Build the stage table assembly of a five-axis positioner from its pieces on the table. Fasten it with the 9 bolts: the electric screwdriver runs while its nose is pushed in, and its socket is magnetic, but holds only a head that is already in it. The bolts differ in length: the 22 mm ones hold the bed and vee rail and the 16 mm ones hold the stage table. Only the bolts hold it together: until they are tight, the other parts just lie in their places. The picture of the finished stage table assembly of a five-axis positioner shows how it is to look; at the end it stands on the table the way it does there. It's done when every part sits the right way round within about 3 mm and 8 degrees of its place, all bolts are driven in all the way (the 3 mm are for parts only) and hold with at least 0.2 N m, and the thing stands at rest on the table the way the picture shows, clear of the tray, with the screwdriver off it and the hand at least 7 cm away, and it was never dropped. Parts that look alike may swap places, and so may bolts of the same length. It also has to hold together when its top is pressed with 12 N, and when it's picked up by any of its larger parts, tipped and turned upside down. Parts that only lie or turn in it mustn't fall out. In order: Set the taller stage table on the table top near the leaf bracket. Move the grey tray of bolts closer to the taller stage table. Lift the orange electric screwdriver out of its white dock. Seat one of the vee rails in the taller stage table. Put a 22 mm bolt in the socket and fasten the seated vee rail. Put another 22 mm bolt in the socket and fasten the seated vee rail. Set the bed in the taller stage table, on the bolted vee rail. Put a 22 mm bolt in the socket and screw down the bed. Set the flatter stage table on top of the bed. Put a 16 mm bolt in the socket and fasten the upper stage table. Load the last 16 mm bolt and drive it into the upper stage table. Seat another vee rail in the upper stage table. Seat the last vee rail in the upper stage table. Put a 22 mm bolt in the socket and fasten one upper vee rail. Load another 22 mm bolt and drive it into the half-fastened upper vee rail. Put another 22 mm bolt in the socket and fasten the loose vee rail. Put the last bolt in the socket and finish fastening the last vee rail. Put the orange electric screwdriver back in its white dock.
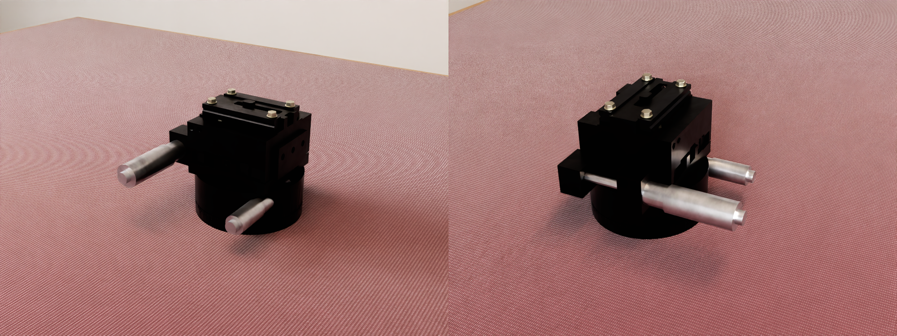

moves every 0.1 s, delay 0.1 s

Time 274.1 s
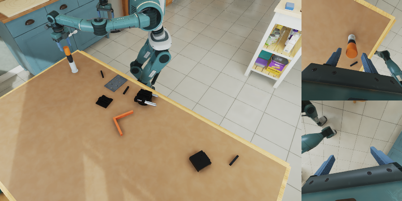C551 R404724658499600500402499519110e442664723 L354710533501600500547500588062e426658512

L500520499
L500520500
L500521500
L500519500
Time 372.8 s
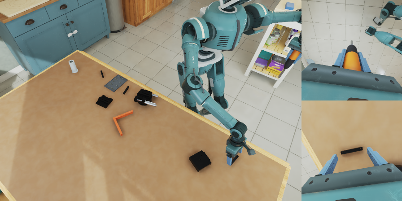C551 R614754356521595476426499432091e550678418 L706690478500600501430500571036e739654543

R501499497481500483500
R502498497478500480500
R503497498479500480500
R504497499483500483500
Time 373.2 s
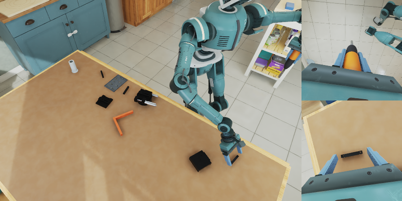C551 R614753355541578453426499433091e537681421 L706690478501600501430500571036e739654543

R503498499487499488500
R501499499491499492500
R500500499494500494500
R500500499496500496500
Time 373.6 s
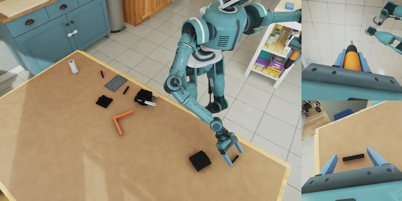C551 R615753354554560441426500433091e529690428 L706690478501600501430500571036e739654543

R501500499497500498500
hold
R500500500
hold
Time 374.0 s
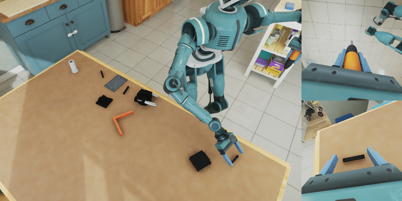C551 R616753354555557439426499433091e529692429 L706690478501600501430500571036e739654543

hold
hold
hold
R500500500500500499500
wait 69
R500500501503500503500
